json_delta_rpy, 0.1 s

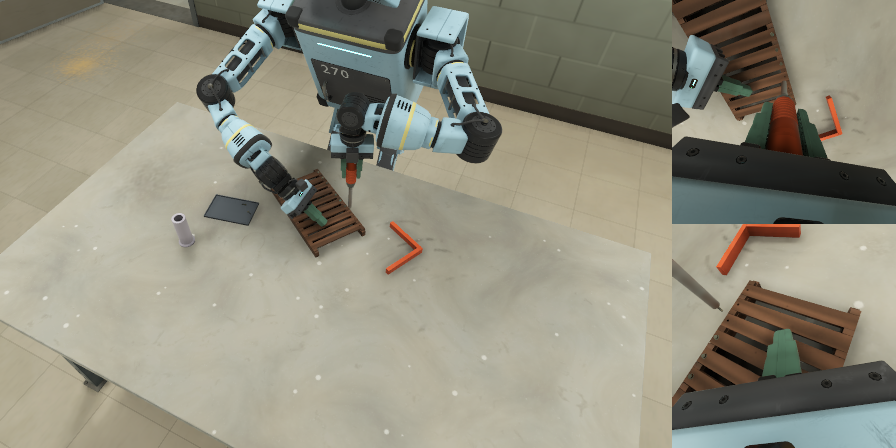R 487 86 40, 1 77 -64, 100 -1 1, 0. L 414 144 198, 1 0 -100, -42 91 0, 30. Base. Camera 1301 524 1118, -58 -28 -76, -43 90 0

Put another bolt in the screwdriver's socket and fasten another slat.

{"left": {"position": {"x": -1.4, "y": -0.7, "z": -3.9}, "grip": 0.00}}
